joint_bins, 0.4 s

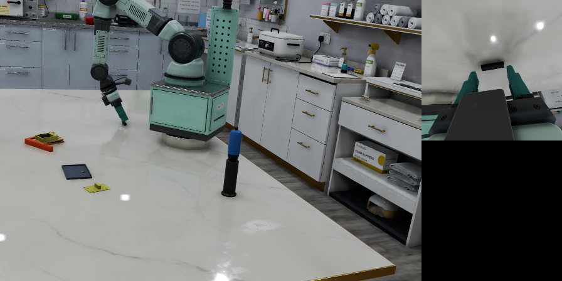R joints 85 56 -5 120 -28 30 -11, -64 -333 38, -31 36 -88, -76 -65 0, 60. Camera 1778 732 598, -90 -32 -29, -36 93 10

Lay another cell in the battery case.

128 132 127 126 128 126 128 163
